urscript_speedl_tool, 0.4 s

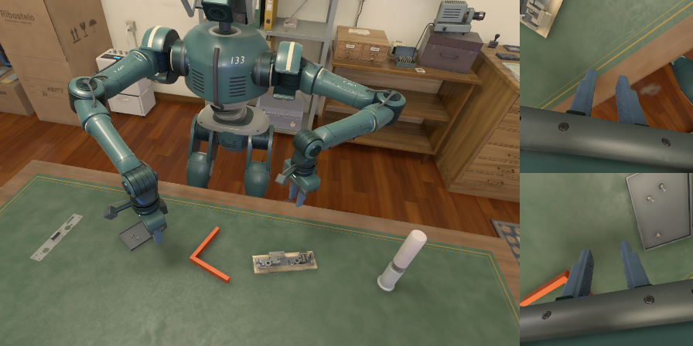R -254 721 507, -1 100 0, -62 0 79, 34. L 147 664 611, 0 100 1, -50 0 86, 25. Base. Camera 796, 4 68 73, 100 -6 0

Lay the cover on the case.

speedl(in_tool([0.128, 0.134, 0.022, 0.02, -0.01, -1.26]), a=5) # right
rq_move(177) # right
speedl(in_tool([0.000, 0.000, 0.000, 0.00, 0.00, 0.00]), a=5) # left
rq_move(196) # left
set_base([0.000, 0.000, 0.000])
